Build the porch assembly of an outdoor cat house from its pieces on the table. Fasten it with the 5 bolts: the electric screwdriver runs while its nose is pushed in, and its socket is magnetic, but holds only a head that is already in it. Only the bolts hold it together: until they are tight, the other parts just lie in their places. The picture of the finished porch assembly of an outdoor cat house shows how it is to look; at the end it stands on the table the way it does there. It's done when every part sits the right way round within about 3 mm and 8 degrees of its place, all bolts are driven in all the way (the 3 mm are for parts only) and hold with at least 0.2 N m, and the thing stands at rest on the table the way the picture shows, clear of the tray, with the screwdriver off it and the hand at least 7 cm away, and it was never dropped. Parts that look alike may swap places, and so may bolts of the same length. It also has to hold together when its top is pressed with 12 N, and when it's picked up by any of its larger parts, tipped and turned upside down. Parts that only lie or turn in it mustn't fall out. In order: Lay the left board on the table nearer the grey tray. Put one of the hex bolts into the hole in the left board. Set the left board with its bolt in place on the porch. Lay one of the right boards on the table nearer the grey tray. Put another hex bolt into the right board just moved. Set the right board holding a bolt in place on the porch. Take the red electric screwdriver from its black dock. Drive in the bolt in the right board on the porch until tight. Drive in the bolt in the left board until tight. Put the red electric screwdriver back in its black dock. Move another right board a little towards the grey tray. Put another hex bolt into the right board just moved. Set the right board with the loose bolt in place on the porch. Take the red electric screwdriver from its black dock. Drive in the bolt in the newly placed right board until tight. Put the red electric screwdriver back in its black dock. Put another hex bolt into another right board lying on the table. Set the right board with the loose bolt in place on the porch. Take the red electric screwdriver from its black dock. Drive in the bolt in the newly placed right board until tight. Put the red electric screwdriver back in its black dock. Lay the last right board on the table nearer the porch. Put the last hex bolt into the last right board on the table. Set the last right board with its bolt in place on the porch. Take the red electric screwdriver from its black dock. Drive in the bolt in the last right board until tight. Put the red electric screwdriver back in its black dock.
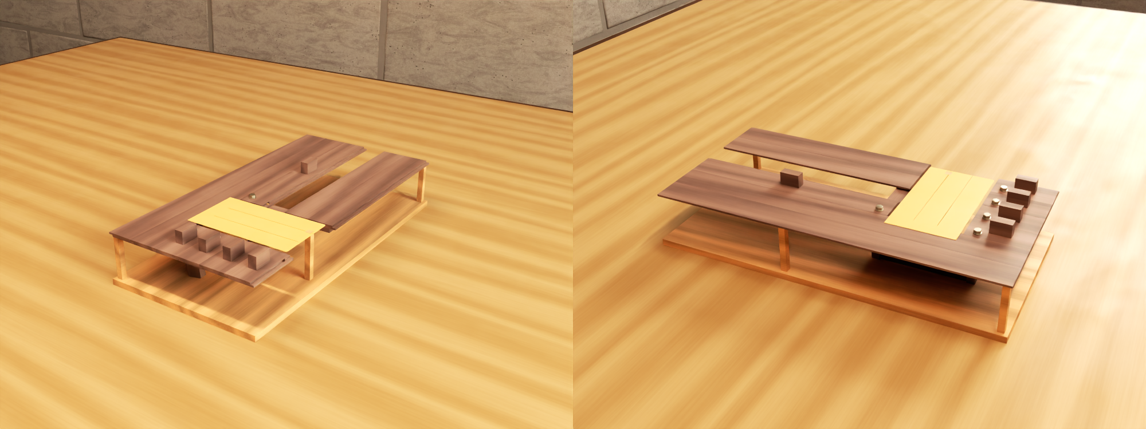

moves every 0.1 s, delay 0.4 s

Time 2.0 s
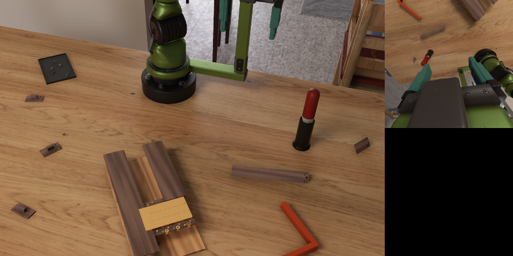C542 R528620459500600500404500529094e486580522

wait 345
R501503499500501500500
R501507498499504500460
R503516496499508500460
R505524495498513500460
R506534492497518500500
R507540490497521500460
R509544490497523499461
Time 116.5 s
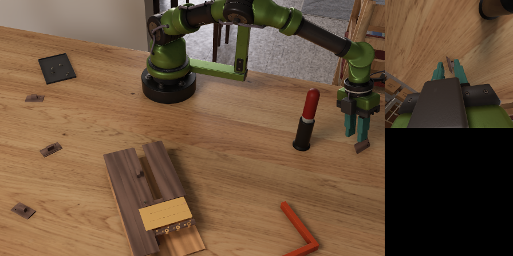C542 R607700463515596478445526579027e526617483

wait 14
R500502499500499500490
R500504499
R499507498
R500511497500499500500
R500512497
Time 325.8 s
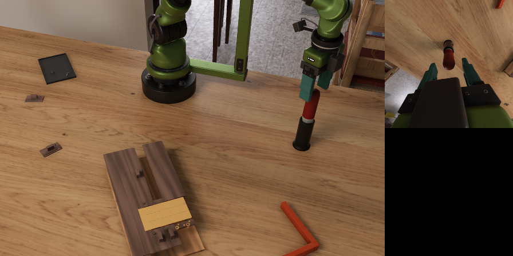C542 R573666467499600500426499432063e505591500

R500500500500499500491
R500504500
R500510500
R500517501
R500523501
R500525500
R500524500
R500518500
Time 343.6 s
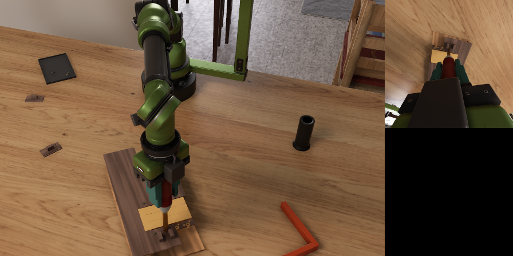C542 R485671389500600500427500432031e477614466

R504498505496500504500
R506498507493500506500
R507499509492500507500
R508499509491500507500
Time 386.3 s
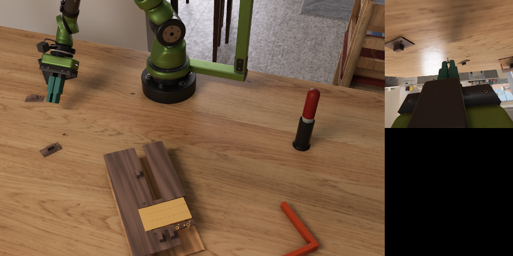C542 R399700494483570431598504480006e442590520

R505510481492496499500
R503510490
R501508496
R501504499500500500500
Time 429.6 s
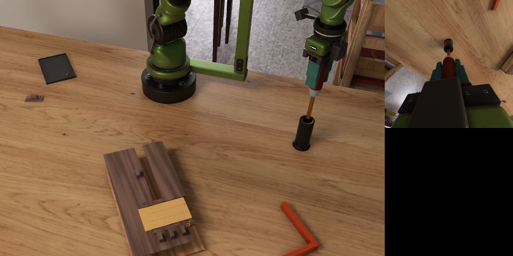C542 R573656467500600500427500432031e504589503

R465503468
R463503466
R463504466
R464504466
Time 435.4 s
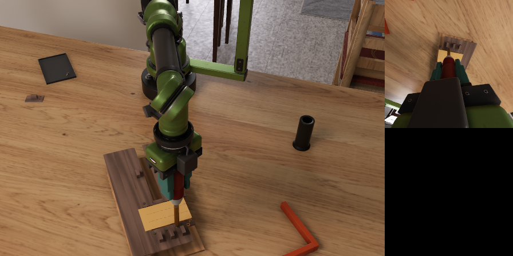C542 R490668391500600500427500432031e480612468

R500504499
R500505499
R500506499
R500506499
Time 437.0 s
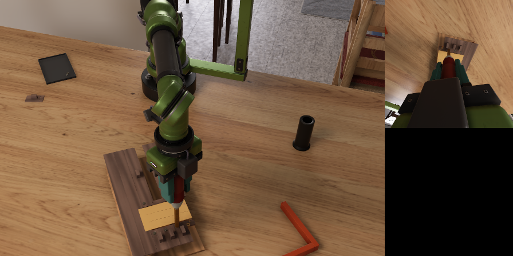C542 R490670391500600500426500432031e480612468

hold
hold
R500505500
hold
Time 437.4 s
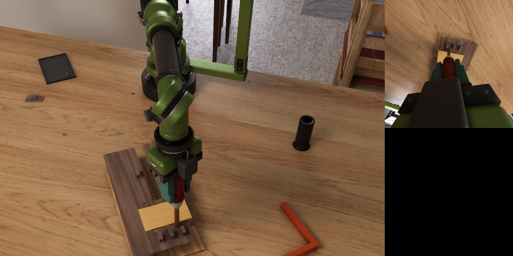C542 R490670391500600500426500432031e480612468

hold
hold
R500505500
hold
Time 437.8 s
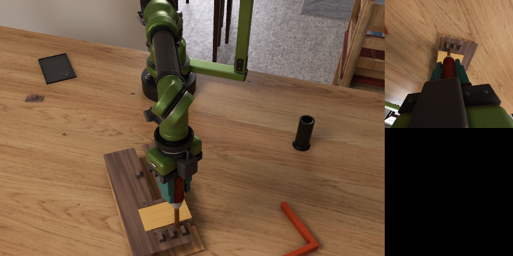C542 R490670391500600500426500432031e480612468

hold
R500505500
hold
hold
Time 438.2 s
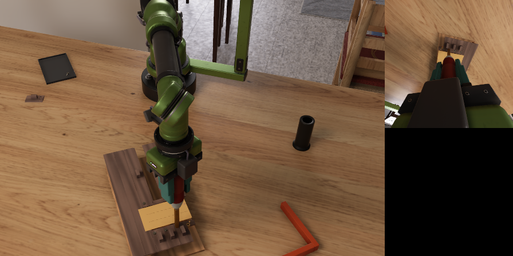C542 R490671391500600500426500432031e480612468

R500505500
hold
hold
hold
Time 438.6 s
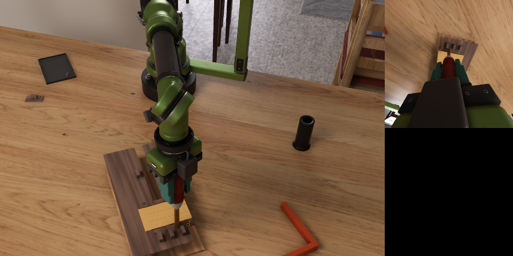C542 R490671391500600500427500432031e480612468

R500505500
hold
hold
hold
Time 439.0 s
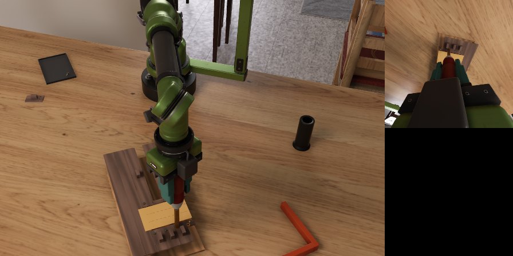C542 R490671391500600500427500432031e480612468

R500505500
hold
hold
hold
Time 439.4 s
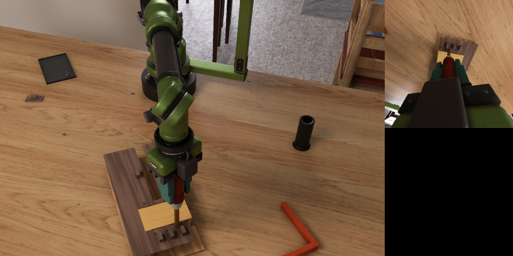C542 R490671391500600500427500432031e480612468

hold
hold
hold
hold
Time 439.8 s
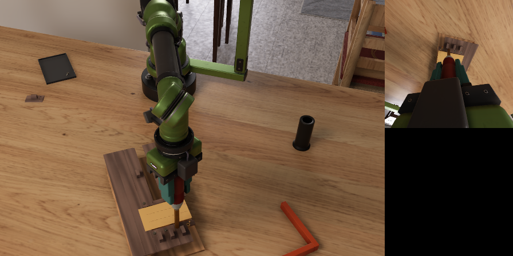C542 R490671391500600500427500432031e480612468

R500503500
R500501500
R501499501499500501500
R502498502498500502500
R504498504496500504500
R506499507493500506500
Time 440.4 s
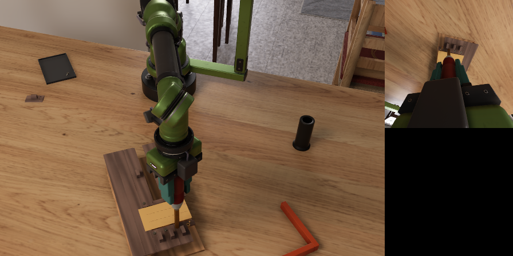C542 R490671391500600500427500432031e480612468

R507499509491500507500
R507500509491500507500
R507500509492500507500
R507501509492500508500
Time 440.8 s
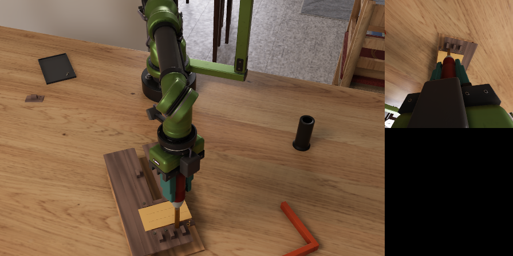C542 R492670392496600495427494432031e481606473

R507501509492500508500
R507502509492500508500
R507502509492500508500
R507503509491500508500
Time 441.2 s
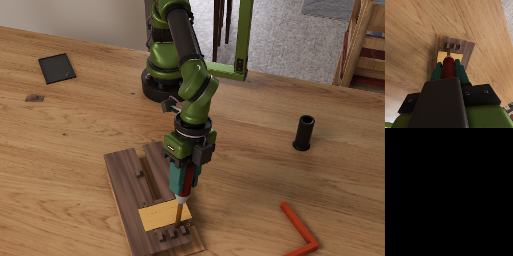C542 R494671395486598483428478434031e484599479

R506503508492500506500
R505501506494500505500
R504498504497500503500
R502497502
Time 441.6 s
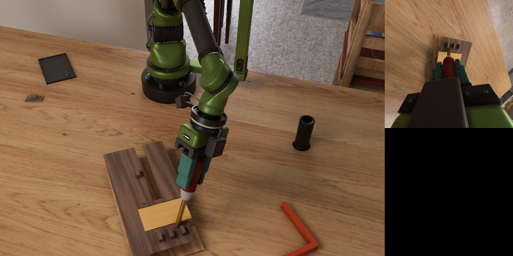C542 R498672400474591469432459439031e489593488

R500497500
hold
hold
R499499500499500501500
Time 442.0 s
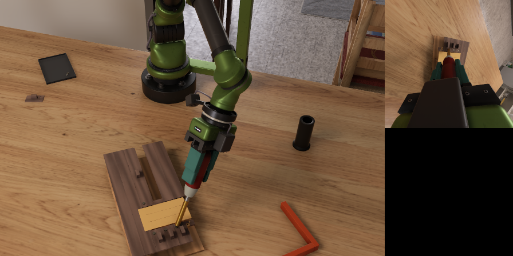C542 R500673402468587462435451442031e491592490

hold
R500499501500500500500
hold
hold
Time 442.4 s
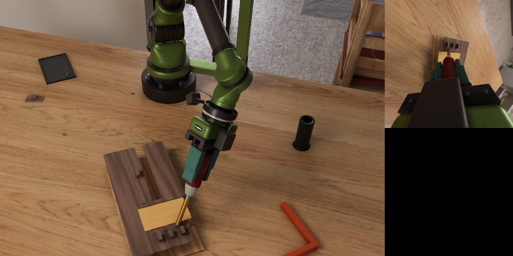C542 R500672402468587462435451442031e491592490

hold
hold
hold
hold
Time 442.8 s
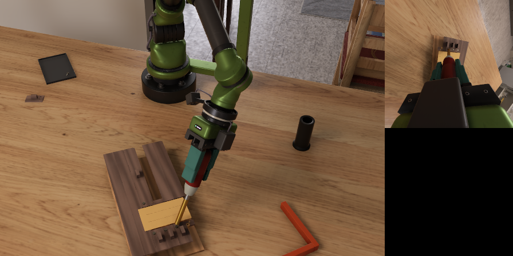C542 R499672402468587462435450442031e491592491

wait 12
R500497500
R501493500
R502488501
R507486505500500499500
R514485511501500497500
R522486518502499495500
R530487525502499493500
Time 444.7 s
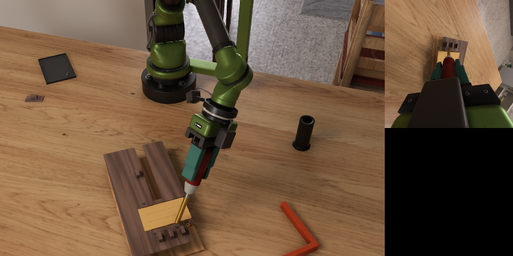C542 R500670402468587462435450442031e491592491

R535488530503499492500
R537489532504499492500
R537490532505499493500
R538489533505499493500
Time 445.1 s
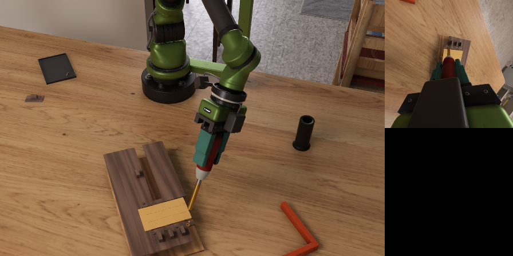C542 R507664408473589463433455441031e491589495

R538489533505499493500
R538489533506499494500
R537488532506500495500
R537488532506500495500
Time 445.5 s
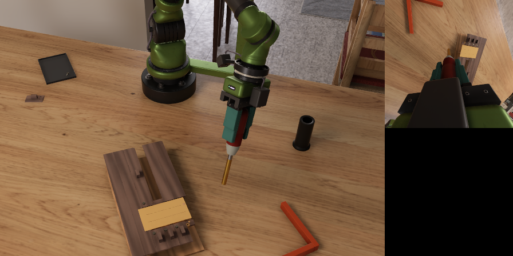C542 R523660422484594468429467437031e491586502

R537489533507500495500
R536488532507500496500
R537489533507500497500
R537489533508499497500
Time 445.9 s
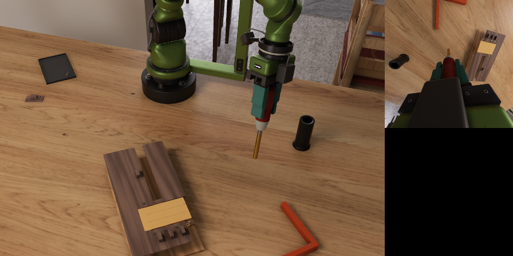C542 R539655436493597476427478435031e492585507

R536489533508499498500
R535490533507500499500
R532493530506500499500
R526500523505500499500
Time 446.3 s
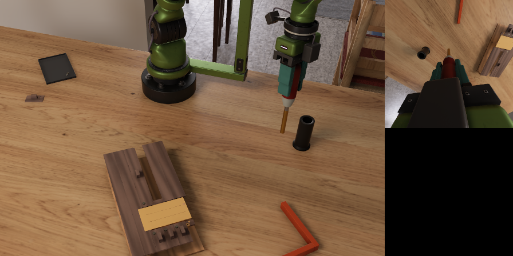C542 R557650452498599488427491432031e497585507

R518510516504500499500
R510520508
R504527503501500500500
R501532501
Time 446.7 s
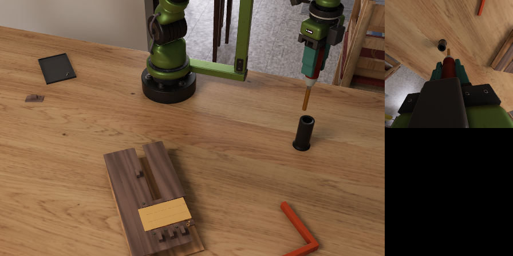C542 R569647464500600497427498432031e501587506

R500533500
R500532500
R500530500
R499528500
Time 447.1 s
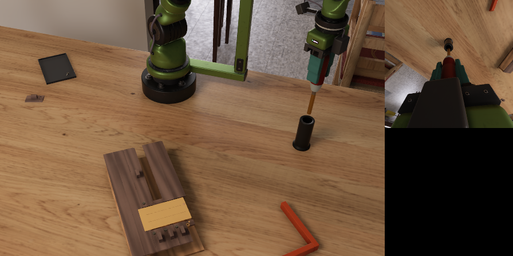C542 R573658467500600500427500432031e505589503

R499526500
R499523500
R500518500
R500513500
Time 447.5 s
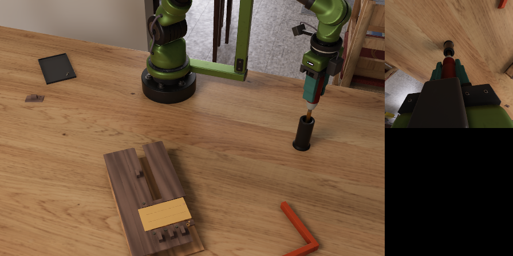C542 R573670467500600500427500432031e506591501

R500509500
R500505500
R500502500
hold
